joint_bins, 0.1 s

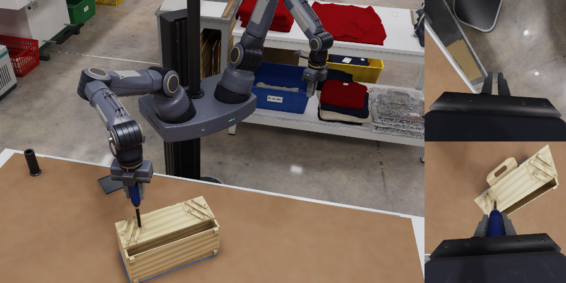R joints 62 49 72 65 -66 93 34, 491 -511 302, -1 1 -100, 62 79 0, 30. L joints -8 3 -23 116 -21 58 11, 345 330 313, 0 -1 -100, -26 97 -1, 11. Torso joints 593. Base. Camera 1339 -799 1186, -66 43 -62, 54 84 2

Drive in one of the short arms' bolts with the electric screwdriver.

129 127 128 130 128 128 129 1 128 128 128 128 128 128 128 26 128 128 128 128
